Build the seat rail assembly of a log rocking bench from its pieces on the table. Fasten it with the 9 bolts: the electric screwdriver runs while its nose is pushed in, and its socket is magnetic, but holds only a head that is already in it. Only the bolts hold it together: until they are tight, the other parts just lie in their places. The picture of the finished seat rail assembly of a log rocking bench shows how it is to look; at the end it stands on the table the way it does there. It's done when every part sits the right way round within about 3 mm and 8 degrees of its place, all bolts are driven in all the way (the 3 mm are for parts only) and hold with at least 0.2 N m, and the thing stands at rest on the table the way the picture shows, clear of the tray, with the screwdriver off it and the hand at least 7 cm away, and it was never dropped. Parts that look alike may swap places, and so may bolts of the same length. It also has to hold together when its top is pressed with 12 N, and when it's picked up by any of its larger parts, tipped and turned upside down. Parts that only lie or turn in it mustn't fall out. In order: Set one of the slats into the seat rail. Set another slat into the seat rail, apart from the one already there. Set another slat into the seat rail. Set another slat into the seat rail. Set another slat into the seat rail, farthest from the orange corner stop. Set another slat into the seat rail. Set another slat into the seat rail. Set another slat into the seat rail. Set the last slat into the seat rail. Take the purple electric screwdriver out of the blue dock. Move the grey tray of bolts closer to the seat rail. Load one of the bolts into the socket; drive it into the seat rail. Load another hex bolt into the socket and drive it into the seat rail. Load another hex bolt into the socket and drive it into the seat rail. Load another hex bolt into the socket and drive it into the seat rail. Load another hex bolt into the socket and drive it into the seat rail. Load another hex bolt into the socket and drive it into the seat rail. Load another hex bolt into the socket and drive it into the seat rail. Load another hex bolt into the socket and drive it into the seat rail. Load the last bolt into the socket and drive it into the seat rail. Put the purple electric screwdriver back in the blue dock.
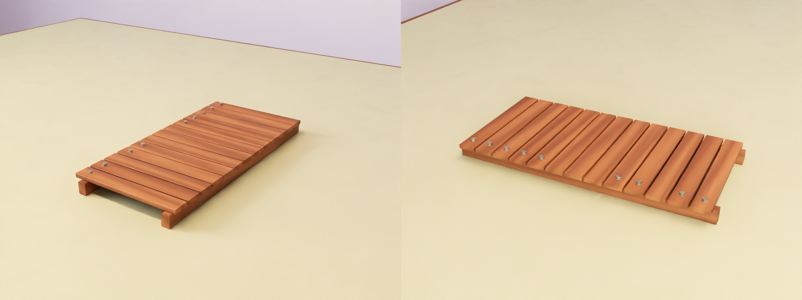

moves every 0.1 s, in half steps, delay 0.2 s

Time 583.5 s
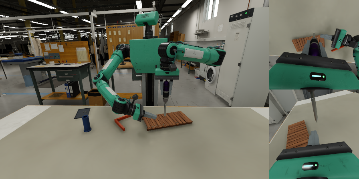C520 R532602415591541501500502400000e435564493 L542565409500600499401500513029e625525454

R575534561494482541500e547450459 L557516545501488498500
R566538553492488535500 L554516545501488498500
R550544541493492526500 L554518545500488500500
R530546528495496516500 L552520544500488500500
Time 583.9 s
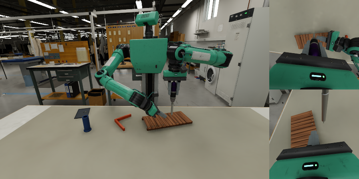C520 R549610428574566512515501401000e443554485 L554569418500600499400500504029e638528460

R510538514497498508500 L551518543500490500500
R500528504 L544524539501492498500
R497518501 L537528532501492498500
R499510502 L525534525
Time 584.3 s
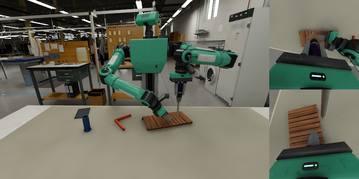C520 R554619432566574512517500402000e448555484 L565574427500600499400500496029e650530467

R500504504 L512534515500496500500
R500504504 L506532506
R500506504 L501524503
L499512502
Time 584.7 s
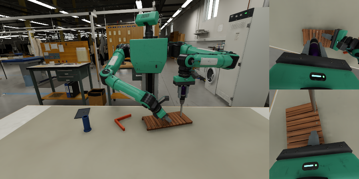C520 R554621432566574512517500401000e449556484 L570582431500600500400500492029e654533470

L499502502
hold
hold
hold
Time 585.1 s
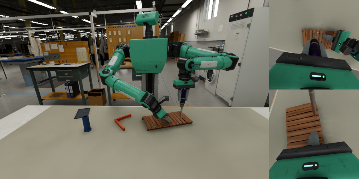C520 R554621432566574512517500401000e449556484 L570585431500600500400500492029e654534471

hold
hold
hold
hold
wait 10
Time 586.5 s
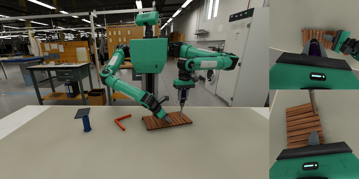C520 R554621432566574512517500402000e449556484 L570584431500600500400500492029e654534471

hold
L497502501
L497508501
L497510501
L499508502
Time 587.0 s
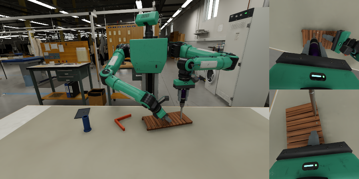C520 R554621432566574512517500402000e449556484 L570586431500600500400500492029e654535471

L499504502
L499502502
L499500502
hold
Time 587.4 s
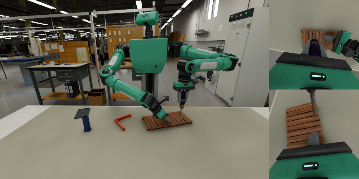C520 R554621432566574512517500402000e449556484 L570587431500600500400500492029e654536471

L501498503
hold
hold
hold
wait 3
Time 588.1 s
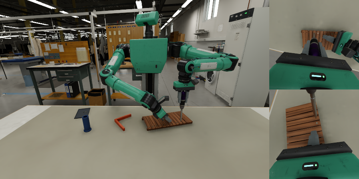C520 R554621432566574512517500402000e449556484 L570588431500600500400500492029e654536471

hold
L497498501
hold
L499500502
L499502502
L499502502
L499502502
